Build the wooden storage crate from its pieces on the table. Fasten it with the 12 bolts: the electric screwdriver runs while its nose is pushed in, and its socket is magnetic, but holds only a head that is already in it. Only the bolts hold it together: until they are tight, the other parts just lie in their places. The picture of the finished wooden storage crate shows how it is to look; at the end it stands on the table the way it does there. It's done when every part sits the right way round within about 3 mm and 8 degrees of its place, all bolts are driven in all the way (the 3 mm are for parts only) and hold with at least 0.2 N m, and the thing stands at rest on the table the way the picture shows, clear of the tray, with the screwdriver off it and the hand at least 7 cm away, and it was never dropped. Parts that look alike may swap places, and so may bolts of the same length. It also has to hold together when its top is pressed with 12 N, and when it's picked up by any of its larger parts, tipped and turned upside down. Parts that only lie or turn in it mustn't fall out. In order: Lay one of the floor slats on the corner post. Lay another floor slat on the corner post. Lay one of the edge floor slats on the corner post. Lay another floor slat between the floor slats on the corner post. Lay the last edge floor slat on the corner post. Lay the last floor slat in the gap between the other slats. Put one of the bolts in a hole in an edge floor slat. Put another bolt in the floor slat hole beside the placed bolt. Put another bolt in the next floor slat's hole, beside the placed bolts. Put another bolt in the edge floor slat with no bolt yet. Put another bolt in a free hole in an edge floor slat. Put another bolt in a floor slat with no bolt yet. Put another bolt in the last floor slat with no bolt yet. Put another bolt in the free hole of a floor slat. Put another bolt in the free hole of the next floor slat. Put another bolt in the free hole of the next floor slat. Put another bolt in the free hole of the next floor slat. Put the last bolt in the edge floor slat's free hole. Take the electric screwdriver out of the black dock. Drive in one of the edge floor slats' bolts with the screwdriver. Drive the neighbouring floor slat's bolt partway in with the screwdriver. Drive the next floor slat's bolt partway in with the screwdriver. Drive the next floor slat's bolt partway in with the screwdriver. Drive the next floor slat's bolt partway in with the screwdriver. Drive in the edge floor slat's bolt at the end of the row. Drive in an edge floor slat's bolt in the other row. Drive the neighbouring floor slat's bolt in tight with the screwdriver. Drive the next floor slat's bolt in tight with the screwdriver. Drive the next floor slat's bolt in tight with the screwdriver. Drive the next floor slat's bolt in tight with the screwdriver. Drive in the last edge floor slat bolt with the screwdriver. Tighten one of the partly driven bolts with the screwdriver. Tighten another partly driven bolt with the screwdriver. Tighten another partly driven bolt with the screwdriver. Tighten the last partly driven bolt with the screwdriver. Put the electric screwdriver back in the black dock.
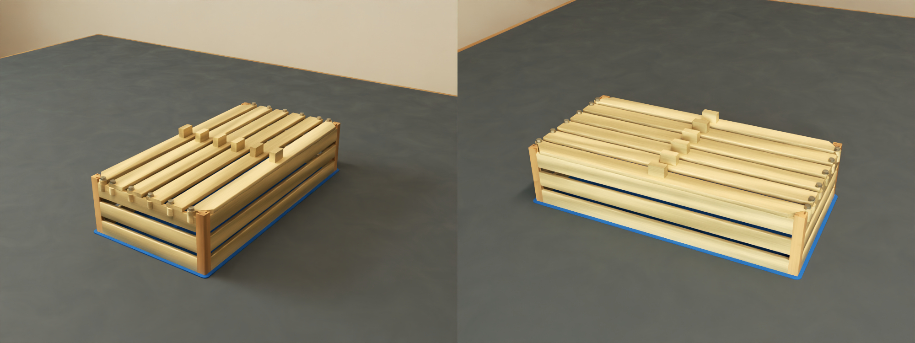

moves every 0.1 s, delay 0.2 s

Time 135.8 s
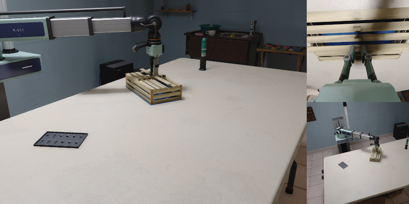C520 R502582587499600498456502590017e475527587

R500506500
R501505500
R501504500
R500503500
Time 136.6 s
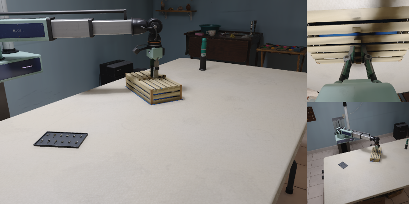C520 R503585588498600498456501590017e475530587

hold
R500501500
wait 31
R500501500500500500515
hold
hold
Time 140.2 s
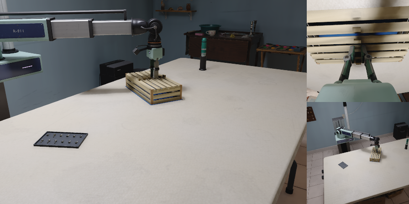C520 R503585588498600498456501590017e475530587

hold
R500499500
R500495500
R500490500
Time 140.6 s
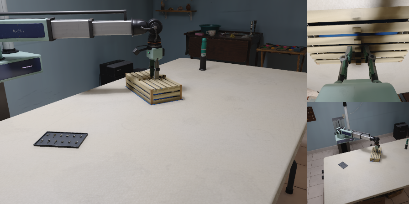C520 R503586588498600498456501590032e475530587

R499481498500499500500
R497473494500497500480
R490472484499494500500
R483475473499491501500
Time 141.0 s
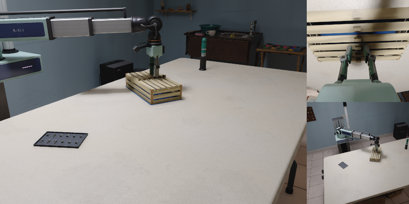C520 R502580587498600497455502589032e475525587

R474482461499489501500
R469489451500487501500
R465496447500487501500
R464500446499486501500
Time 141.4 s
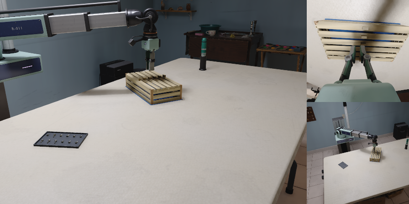C520 R495573576498600496444502583012e468520577

R465504447499486501500
R466506447499486501500
R466508447499487501500
R465508447499487501500
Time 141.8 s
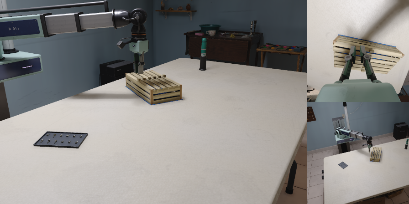C520 R483574558498600496431501573012e456520562

R464509448499487501500
R463509448499487501500
R464510448498486501500
R464511447498486501500
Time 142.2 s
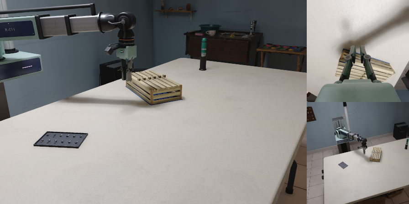C520 R471577540498600495421501561012e444523547

R465512447498486501500
R464511447499487500500
R464510447499487500500
R464510446499487500500
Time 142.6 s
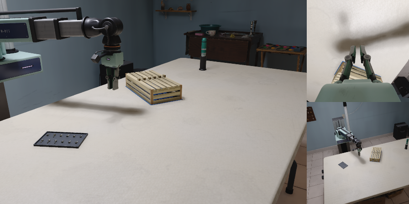C520 R459581523498600493412502547012e433526533

R466511445498487501500
R467512446498487501500
R467513448498487501500
R467513451499487500500
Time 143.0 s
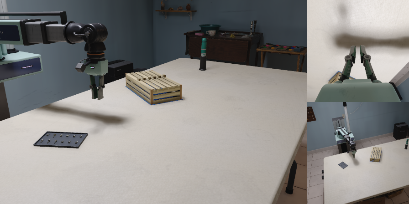C520 R447585505499600492406502533012e422529519

R469512454499488500500
R472511458499489500500
R476510463498490500500
R478509468498491500500
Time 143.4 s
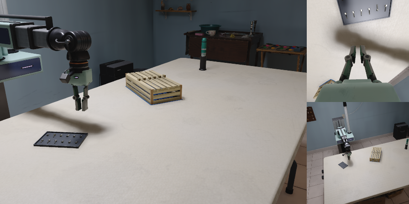C520 R436589489500600491402502519012e412533506

R481508473499493501500
R485508478499495501500
R490508484499496500500
R493508490499497500500
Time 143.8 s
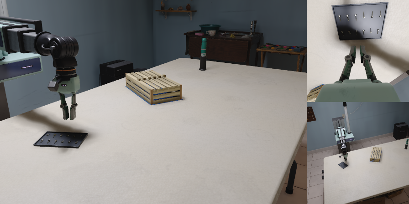C520 R429592479501599490400502510012e406536498

R496506495
hold
hold
hold
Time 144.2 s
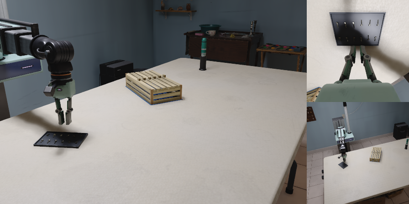C520 R427594477501599489400502507012e404537497

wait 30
R499499499498500500500
R498498497496500500500
R497496495492501501500
R496495493489502501500
R494494491486502501500
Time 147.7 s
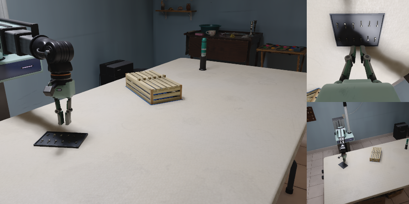C520 R427594476501599486400502507012e404537498

R492494490483503501500
R490493487480503502500
R489493486478503503500
R489493485477503503500
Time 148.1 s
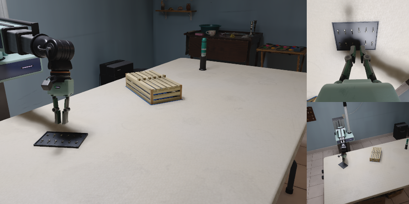C520 R425592473499595470400502510012e402537504

R489494485476503503500
R489498485477503503500
R490501485478503503500
R492506487480503503500
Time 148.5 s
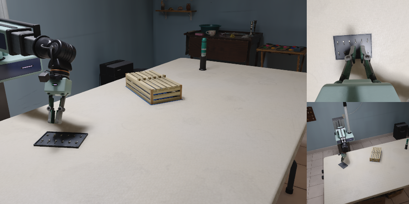C520 R421590468494584445401501513012e401541512

R494510490481502503500
R497513495484502503500
R499513498486502502500
R499512499489502502500
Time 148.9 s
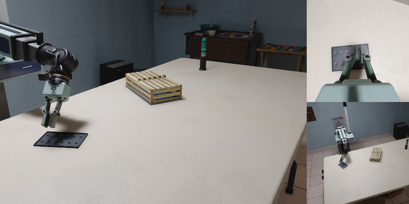C520 R418593464489568428401501516012e401551517

R499510500491501501500
R500508500494501501500
R500507500496501501500
R500505500
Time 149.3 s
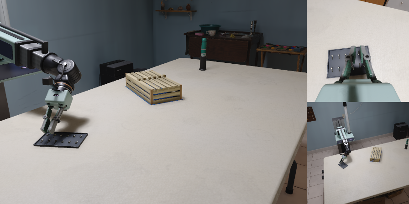C520 R418597464486558420402501518012e402558520

hold
hold
hold
hold
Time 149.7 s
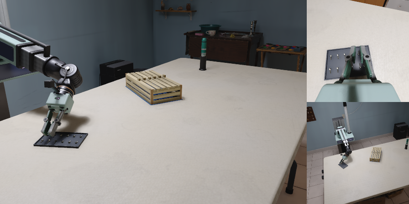C520 R418599464485556418402501519012e402560520

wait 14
R500502500
R500504500500499500500
R500507500
R500507500
R500507500
